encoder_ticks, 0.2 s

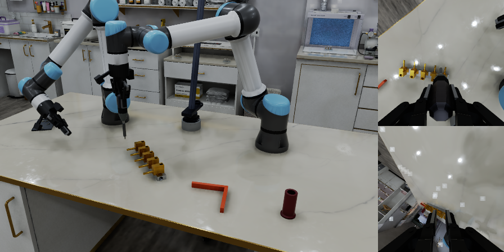R joints -49 3 134 96 51 -3, 440 -420 98, 15 79 -59, -83 -22 -52, 17. L joints 45 22 76 98 90 13, 419 -135 262, -1 0 -100, -54 -84 0, 34. Camera 1453 545 674, -86 -33 -39, -36 93 1
1491,2082,3567,3146,2623,2019,17,2564,2298,2914,3164,3070,2190,34

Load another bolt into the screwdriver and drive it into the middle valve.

1436,2067,3557,3169,2675,1929,17,2552,2271,2956,3179,3071,2149,0
